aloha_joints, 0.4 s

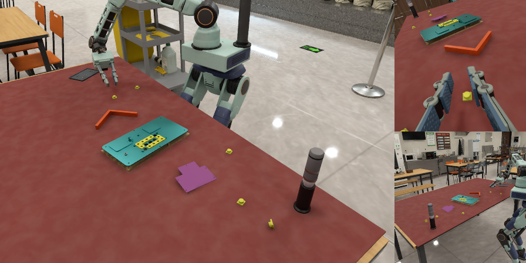R joints 59 67 0 79 50 89 26, 434 -252 77, 39 84 -38, 91 -41 3, 29. Torso joints 329. Base. Camera 1172 901 671, -63 -53 -56, -64 77 -1
[1.024, 1.168, -0.002, 1.376, 0.877, 1.548, 0.456, 0.21, 0.329, 0.000, 0.000, 0.000]

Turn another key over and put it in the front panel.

[1.031, 1.210, -0.005, 1.342, 0.886, 1.547, 0.473, 0.21, 0.329, 0.000, 0.000, 0.000]
